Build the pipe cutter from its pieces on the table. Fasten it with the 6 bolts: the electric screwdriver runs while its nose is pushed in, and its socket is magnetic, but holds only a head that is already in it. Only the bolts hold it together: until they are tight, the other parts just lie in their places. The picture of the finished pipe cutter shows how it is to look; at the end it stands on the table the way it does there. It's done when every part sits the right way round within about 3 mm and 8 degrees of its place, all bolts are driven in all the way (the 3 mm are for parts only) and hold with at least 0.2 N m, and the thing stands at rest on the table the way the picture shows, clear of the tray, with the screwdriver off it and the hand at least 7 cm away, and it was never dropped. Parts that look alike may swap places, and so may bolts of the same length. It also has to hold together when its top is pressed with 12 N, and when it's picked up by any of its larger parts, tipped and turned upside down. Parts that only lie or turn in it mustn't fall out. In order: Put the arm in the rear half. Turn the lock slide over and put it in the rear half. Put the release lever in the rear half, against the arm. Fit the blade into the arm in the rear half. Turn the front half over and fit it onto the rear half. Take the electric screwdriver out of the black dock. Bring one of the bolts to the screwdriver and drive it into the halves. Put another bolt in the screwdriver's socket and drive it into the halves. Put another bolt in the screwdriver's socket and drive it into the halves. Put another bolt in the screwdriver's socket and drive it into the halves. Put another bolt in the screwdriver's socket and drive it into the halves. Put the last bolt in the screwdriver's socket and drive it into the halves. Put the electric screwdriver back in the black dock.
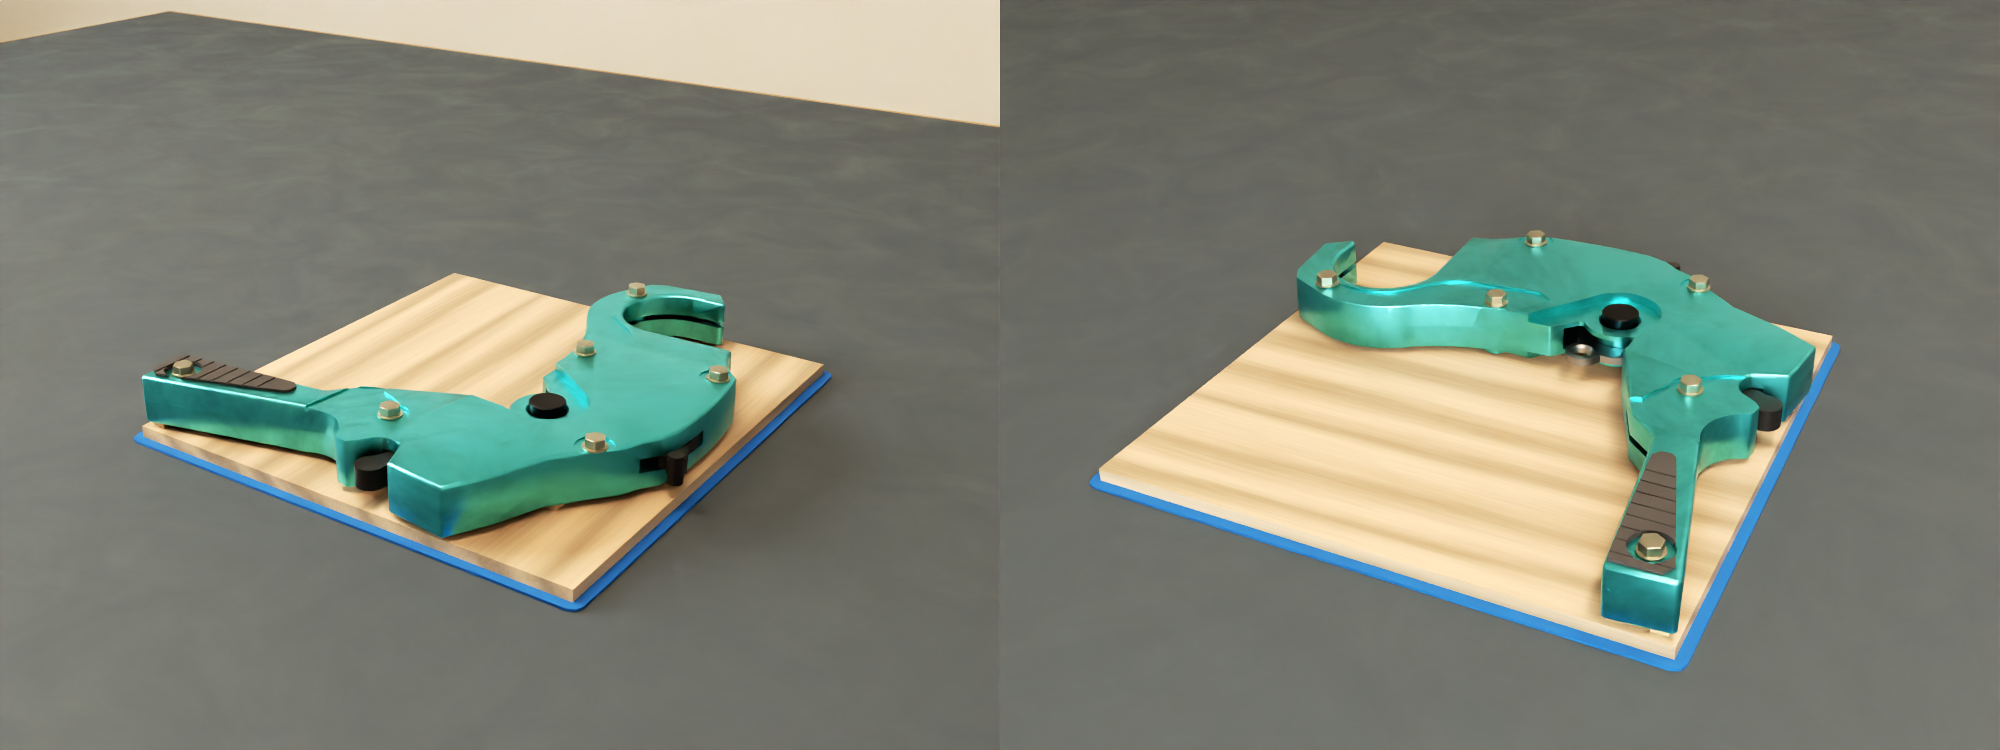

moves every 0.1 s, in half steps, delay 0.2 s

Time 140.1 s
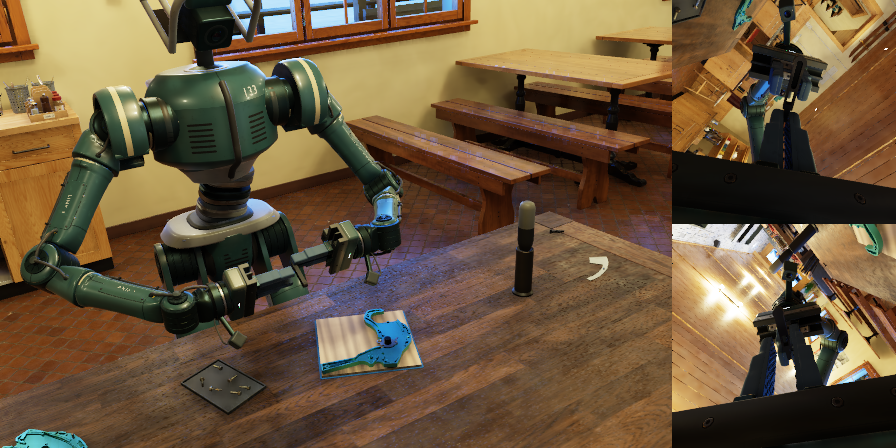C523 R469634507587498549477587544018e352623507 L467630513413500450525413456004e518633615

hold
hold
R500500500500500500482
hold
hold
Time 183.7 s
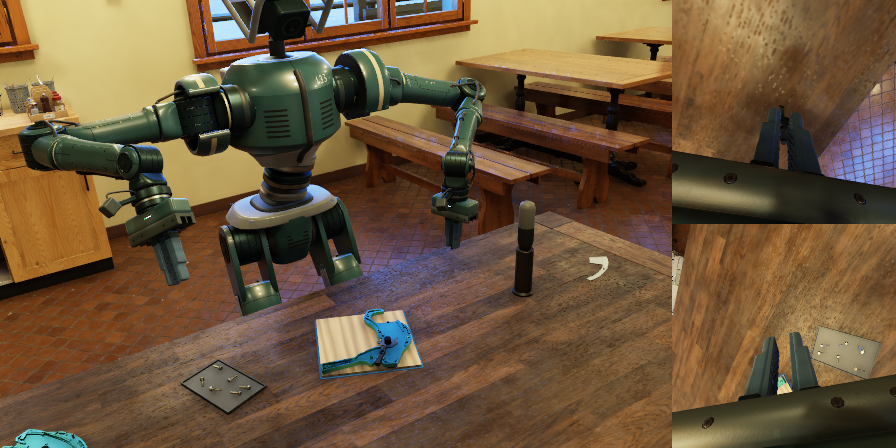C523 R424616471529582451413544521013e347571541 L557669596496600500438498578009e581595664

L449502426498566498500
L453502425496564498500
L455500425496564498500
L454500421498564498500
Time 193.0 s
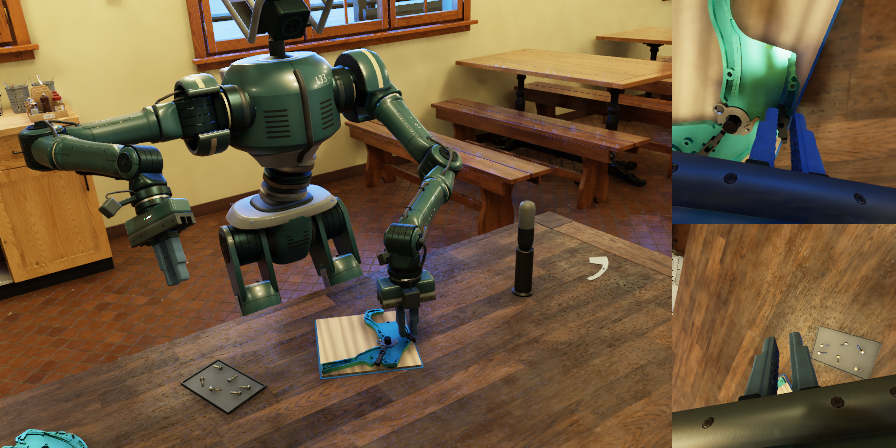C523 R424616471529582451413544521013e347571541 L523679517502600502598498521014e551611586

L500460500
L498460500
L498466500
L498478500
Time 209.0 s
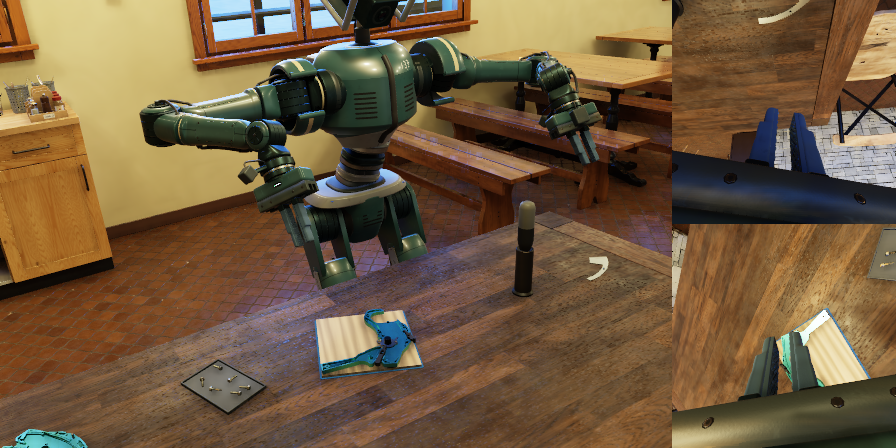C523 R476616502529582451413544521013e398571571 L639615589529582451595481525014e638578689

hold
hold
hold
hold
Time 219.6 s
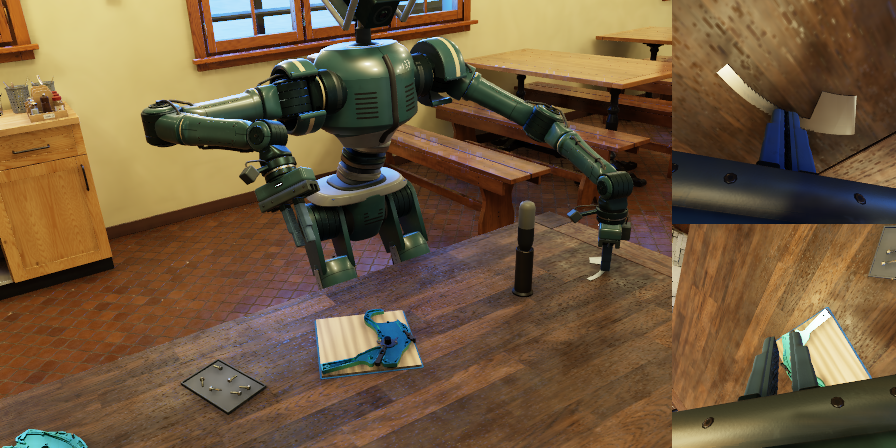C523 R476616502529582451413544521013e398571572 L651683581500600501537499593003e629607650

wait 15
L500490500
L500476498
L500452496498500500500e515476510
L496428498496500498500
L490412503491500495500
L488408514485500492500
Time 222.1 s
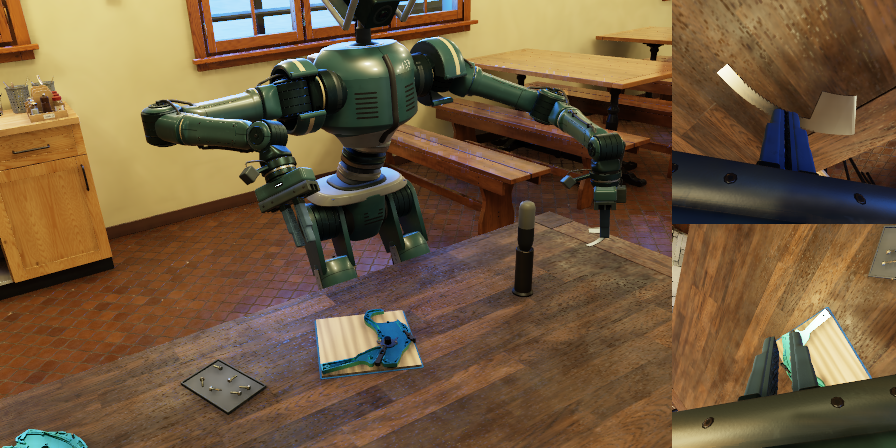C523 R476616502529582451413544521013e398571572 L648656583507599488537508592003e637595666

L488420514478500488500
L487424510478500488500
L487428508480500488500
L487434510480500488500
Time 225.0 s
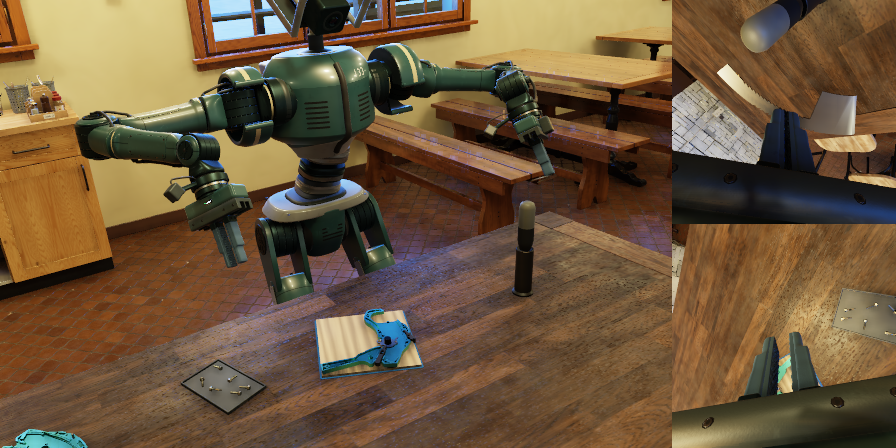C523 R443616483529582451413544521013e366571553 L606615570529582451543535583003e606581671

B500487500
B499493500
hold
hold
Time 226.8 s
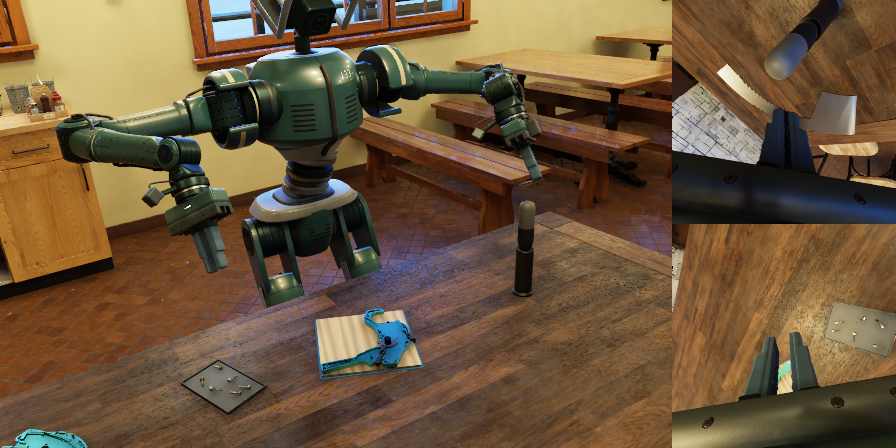C523 R439616481529582451413544521013e361571550 L599615565528583452541534584003e601583664

L423502445512488515500
L420506441514488514500
L422512441512488515500
L421518443512488515500
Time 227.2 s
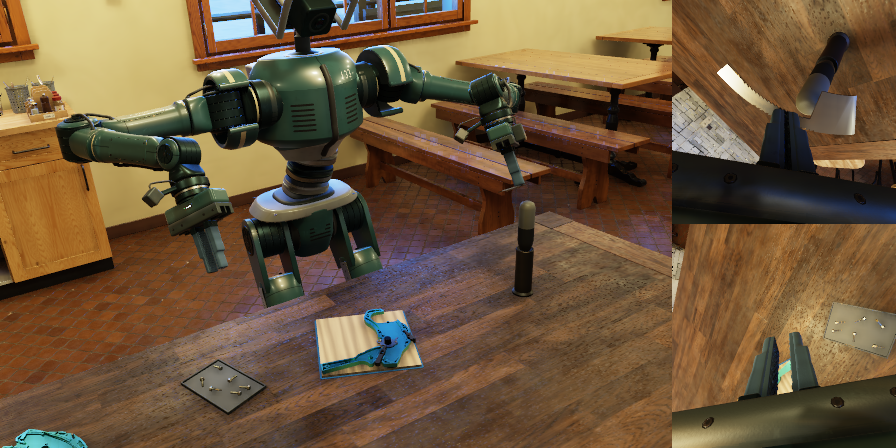C523 R439616481529582451413544521013e361571550 L584616554523589462530531590003e601590641

L419524447512488513500
L417532450512488513500
L418540452512488513500
L420546453511488511500
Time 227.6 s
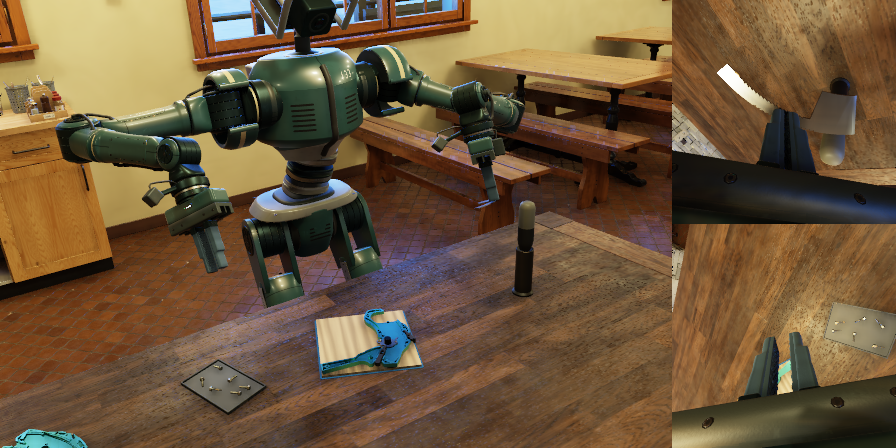C523 R439616481529582451413544521013e361571550 L567621542517594471519525595003e593594619

L424550453511488511500
L430554454511488511500
L432560456509488509500
L430566458509490509500
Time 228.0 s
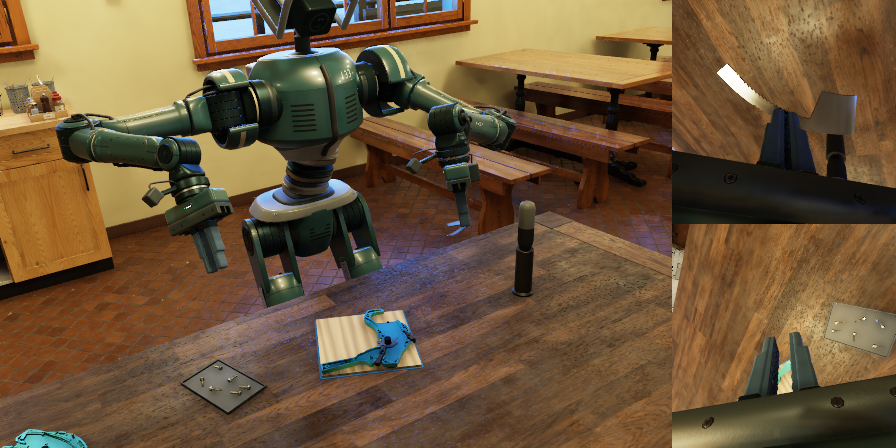C523 R439616481529582451413544521013e361571550 L553630533512597480510519598003e582599604

L433568460509490509500
L437570459509490509500
L441572461509490507500
L441576461509490507500
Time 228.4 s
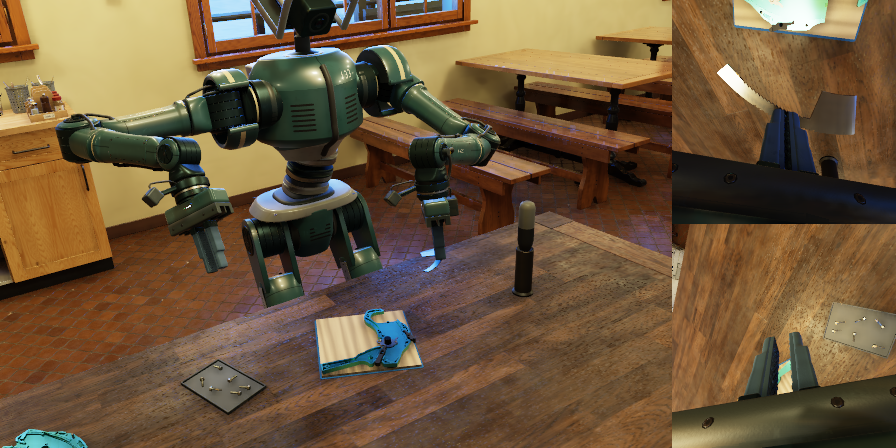C523 R439616481529582451413544521013e361571550 L537646523506599489500511599003e569604594

L443578461509490507500
L445576460509492507500
L454572469507494505500
L463566480504494503500
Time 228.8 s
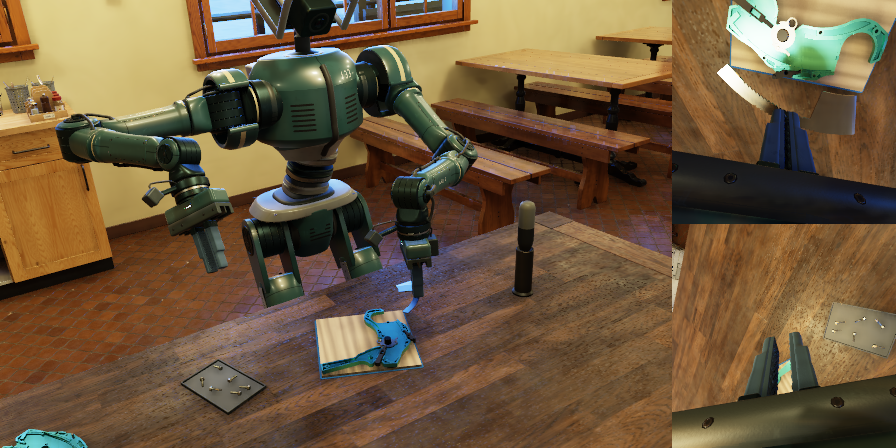C523 R439616481529582451413544521013e361571550 L525662515502600498492503600003e553607586

L481556490
L496540497
L502522500
L502508500
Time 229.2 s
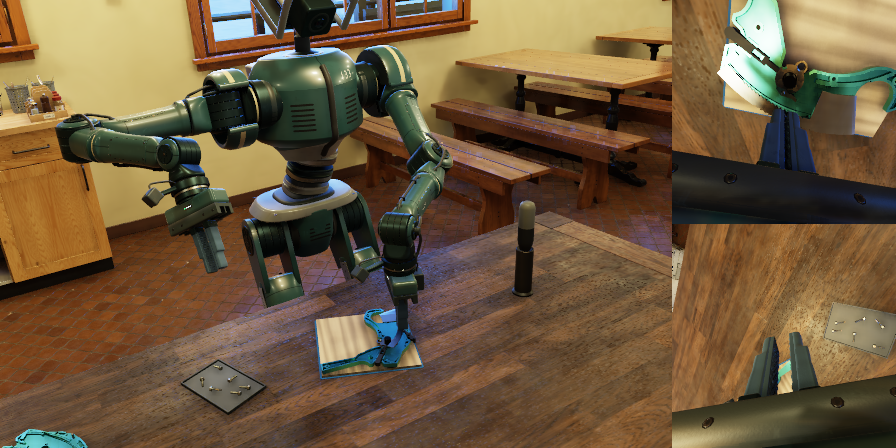C523 R439616481529582451413544521013e361571550 L520673512501600500490500599003e543608583

hold
hold
hold
hold
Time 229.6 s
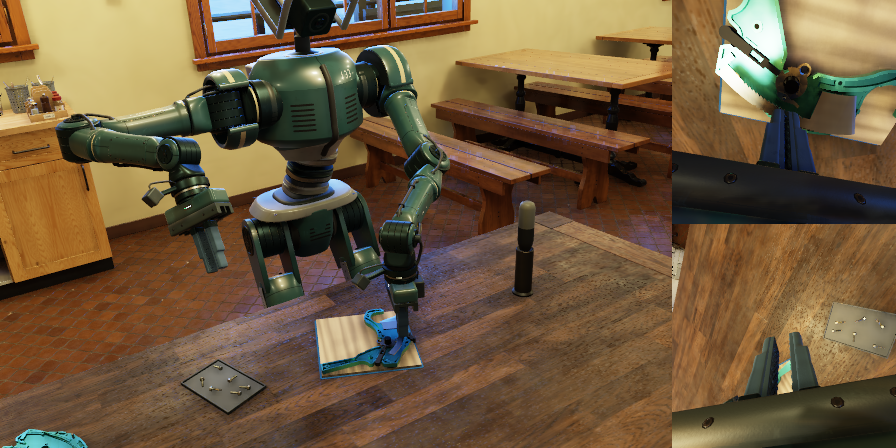C523 R439616481529582451413544521013e361571550 L521675512500600499490501599003e543608583

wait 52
L498504500502500504500
L498510500503498508500
L498512500503498508500
L498510500501500506500
L498506500
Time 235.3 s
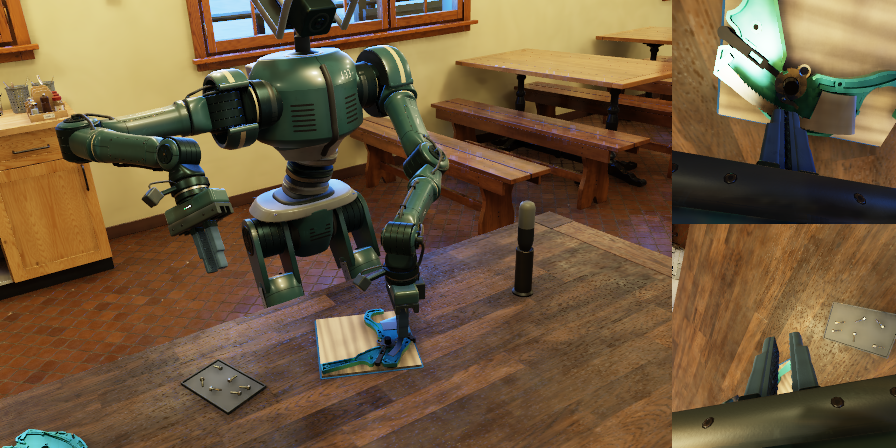C523 R439616481529582451413544521013e361571550 L520677512496600501489499599003e542608583

hold
hold
hold
hold
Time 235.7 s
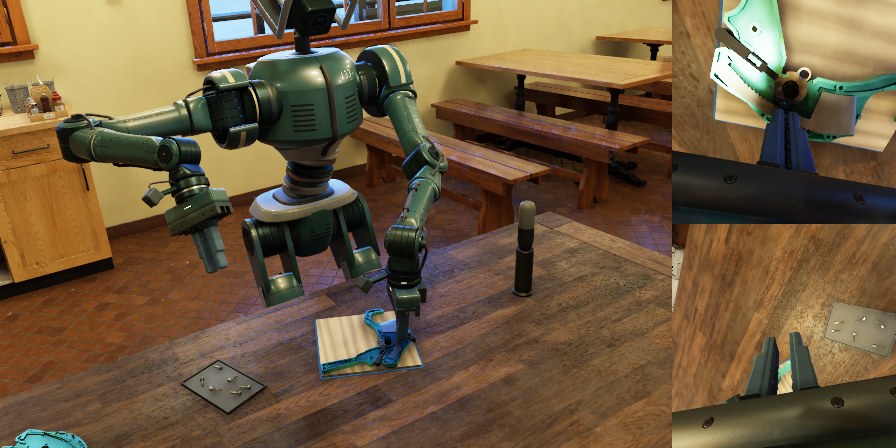C523 R439616481529582451413544521013e361571550 L520678512495600501489499599003e541609583

hold
L500502500
L500504500
L500504502
L500504502
L502504500
L502502498
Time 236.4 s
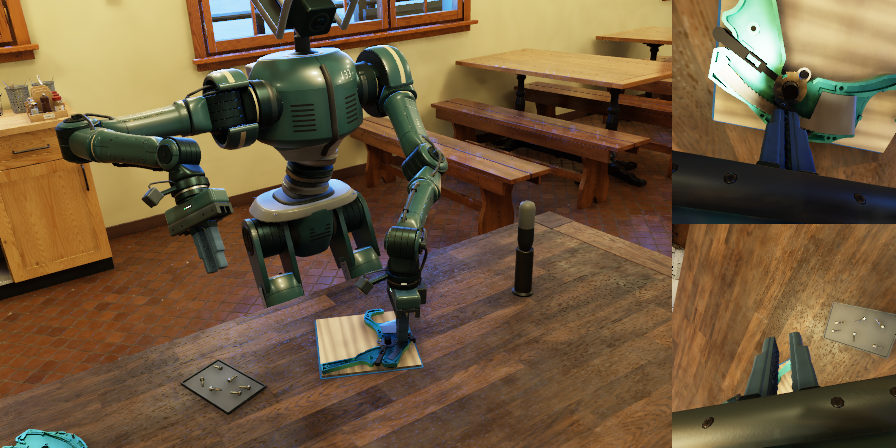C523 R439616481529582451413544521013e361571550 L520678512495600501489499599003e541609583

hold
L504502498
hold
L504502498
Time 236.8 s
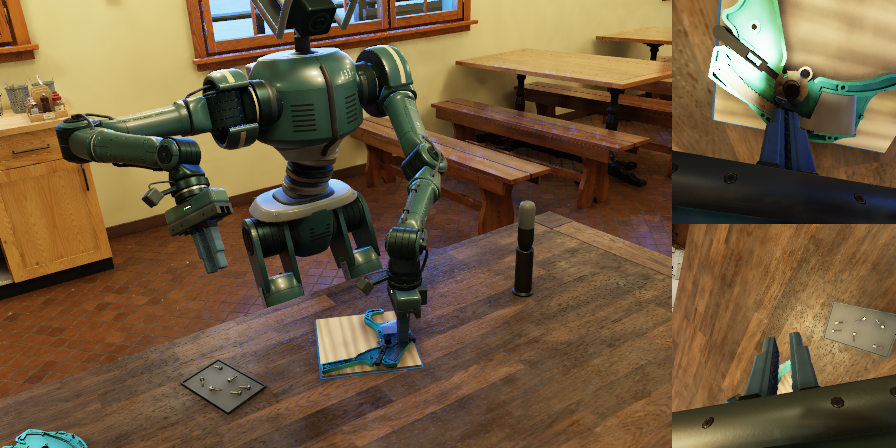C523 R439616481529582451413544521013e361571550 L520678512495600501489498599003e541609583

L506502499
hold
L506502499500500496500
L506502499499500492500
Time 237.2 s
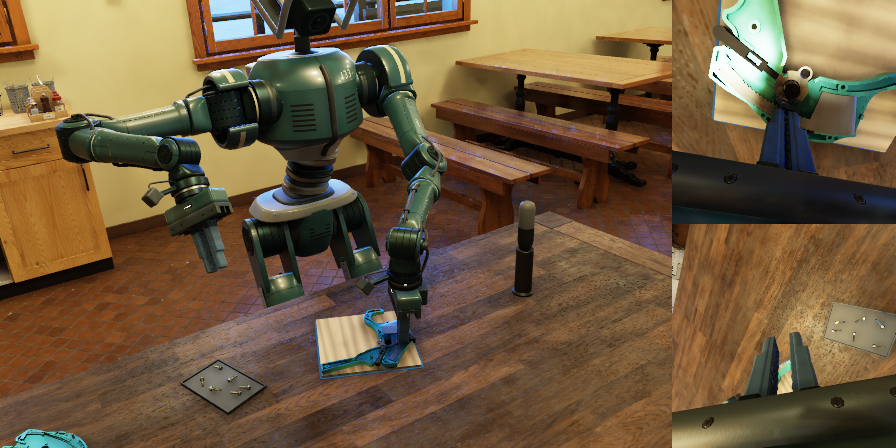C523 R439616481529582451413544521013e361571550 L520678512495600501489498599003e541609583

L506502499499502490500
L504502498499502490500
hold
L502502498
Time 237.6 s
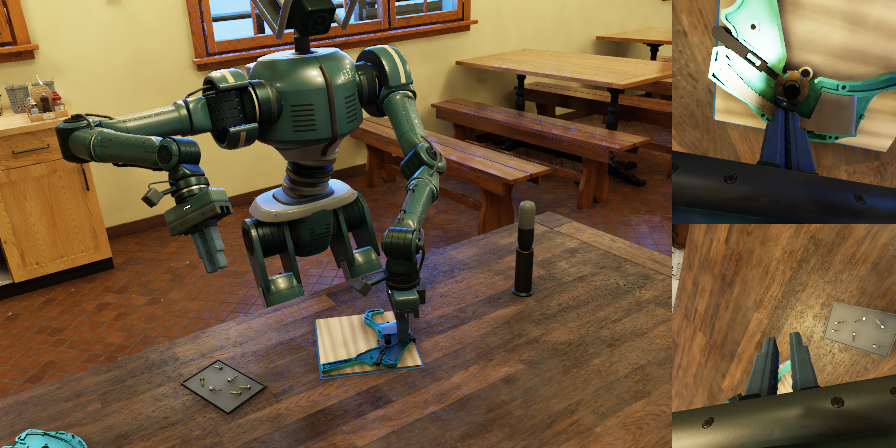C523 R439616481529582451413544521013e361571550 L520678512500600501490499600003e540609583

L502504498500498498500
L502504496500496498500
hold
hold
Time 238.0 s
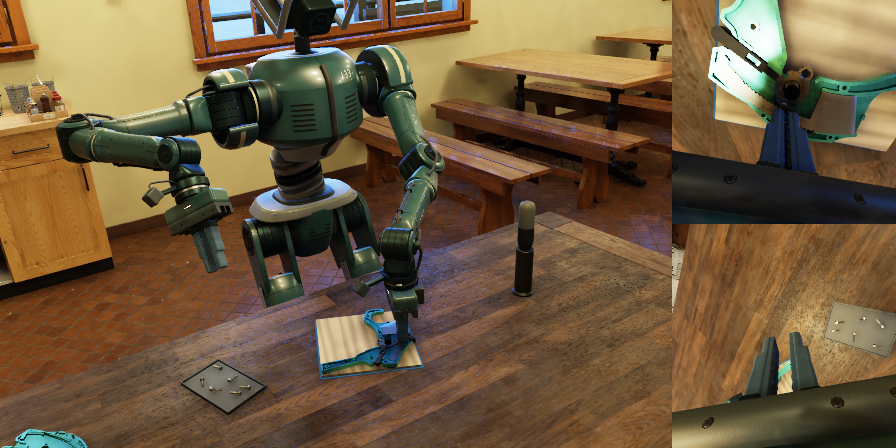C523 R439616481529582451413544521013e361571550 L520678512501600501489499599003e539608582

hold
L502504498500502502500
hold
hold
hold
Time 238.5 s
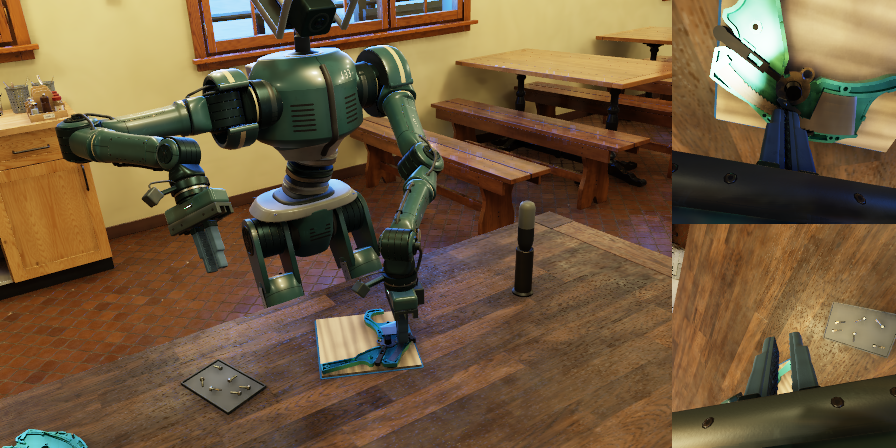C523 R439616481529582451413544521013e361571550 L520679512500600501490499599003e539608582

hold
hold
L500504498498500500515
L500504498498500500507
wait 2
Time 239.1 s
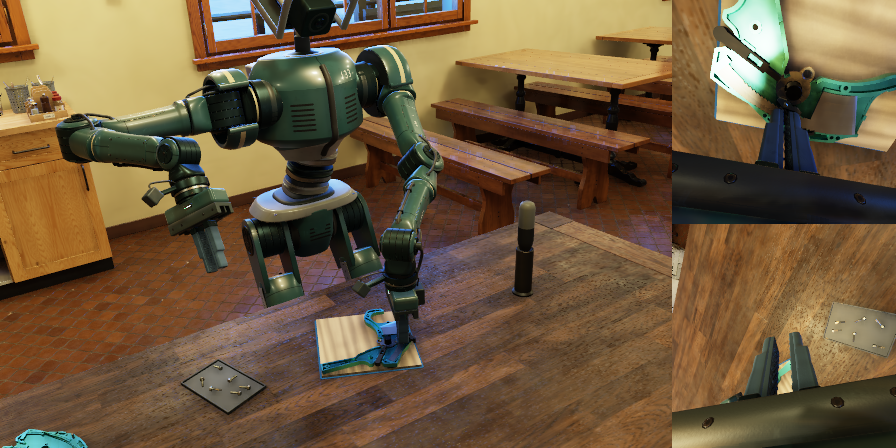C523 R439616481529582451413544521013e361571550 L520679511500600501490499599012e539608582

L500500502
L500492500
L500478500
L498460500
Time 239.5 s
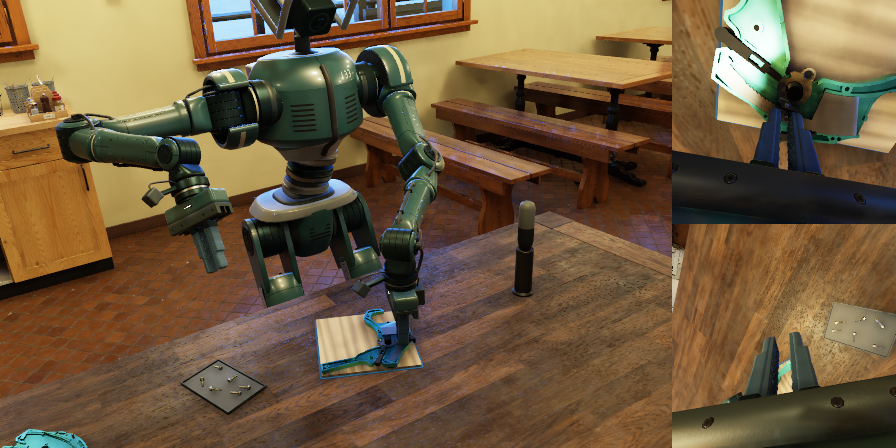C523 R439616481529582451413544521013e361571550 L520679511500600501490499599009e540608582

L498454502
L500460500
L500472500
hold
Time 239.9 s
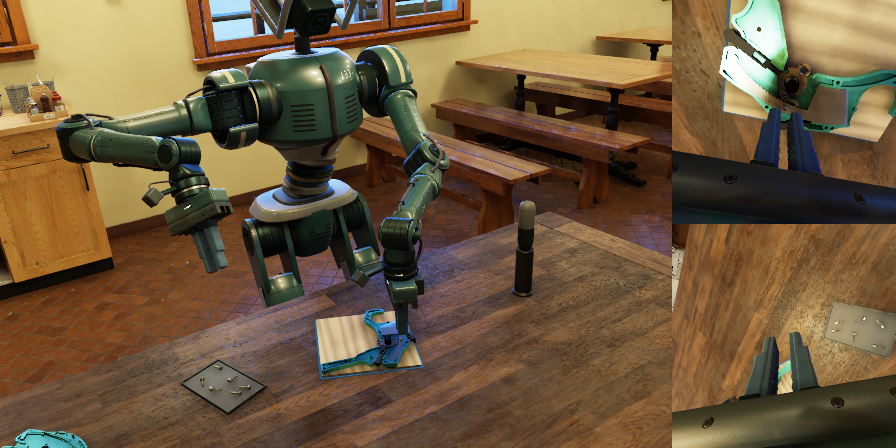C523 R439616481529582451413544521013e361571550 L520670511500600500490500599009e543607583

hold
hold
L500500500
hold
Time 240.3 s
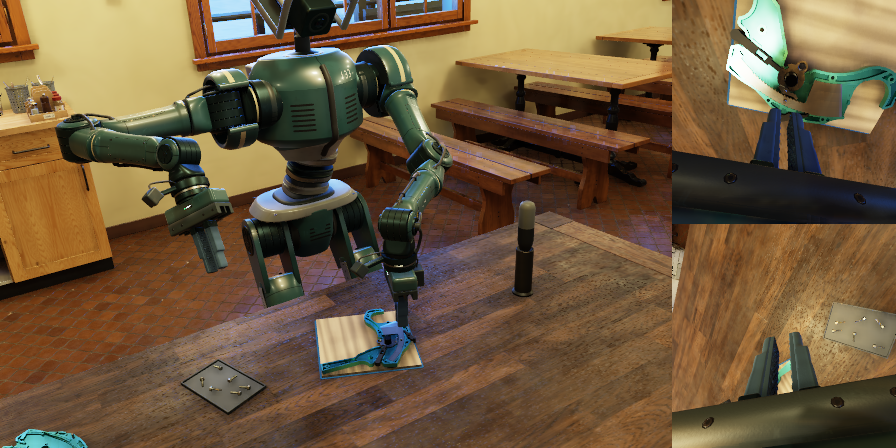C523 R439616481529582451413544521013e361571550 L520668511500600501490499599009e544606582

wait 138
B500497500
B500493500
B500488500
B500484500
B500479500
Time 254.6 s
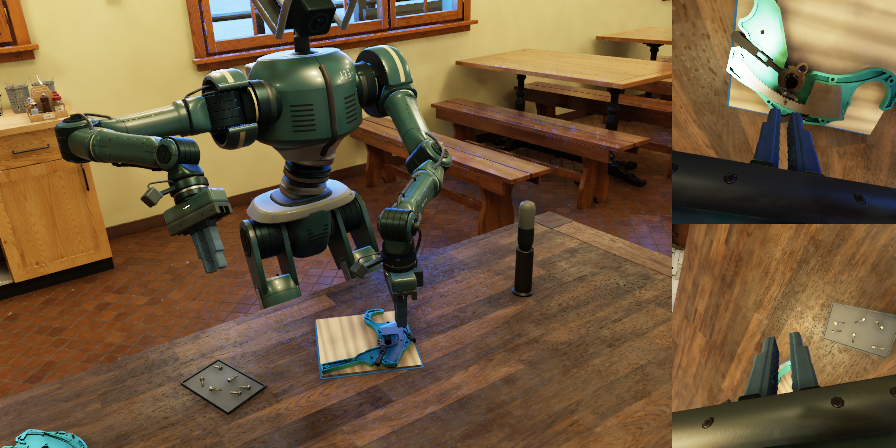C523 R437616480529582451413544521013e359571549 L519668511500600500490500599009e542606581

B500476500
B500473500
B500470500
B500466500
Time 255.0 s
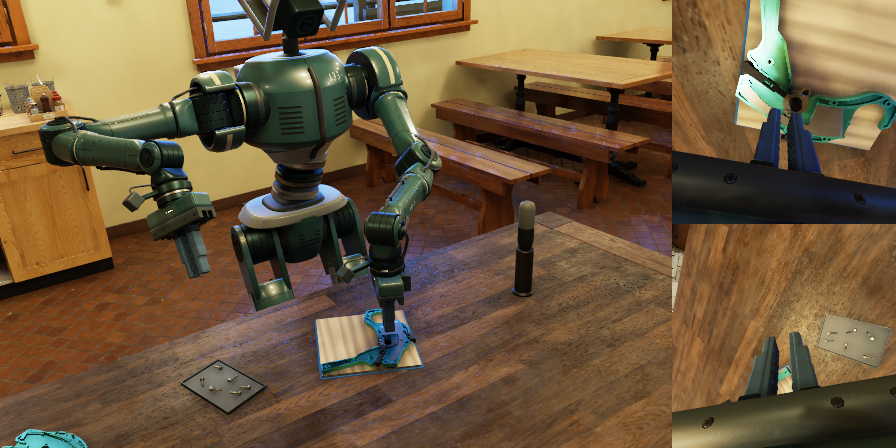C523 R430616476529582451413544521013e350571544 L511668506500600501490499599009e533606576

B500465500
B499463500
B499462500
B500461500
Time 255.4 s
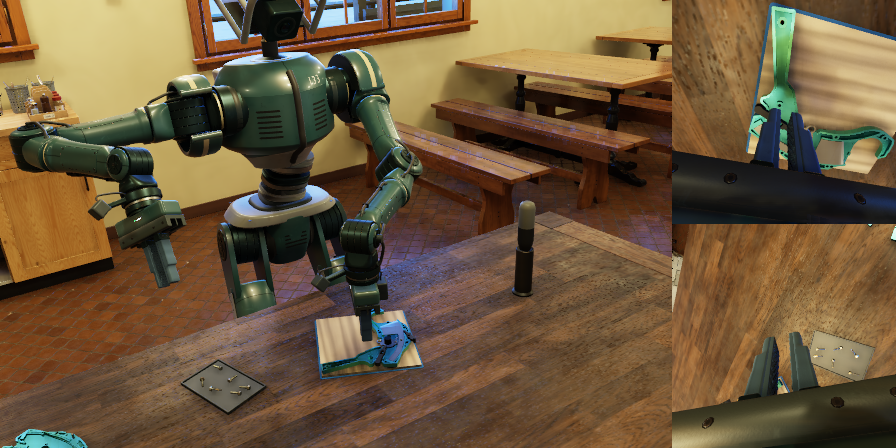C523 R417616468529582451413544521013e337571537 L498668499500600501490499599009e520606569

B500462500
B500462500
B500463500
B500465500
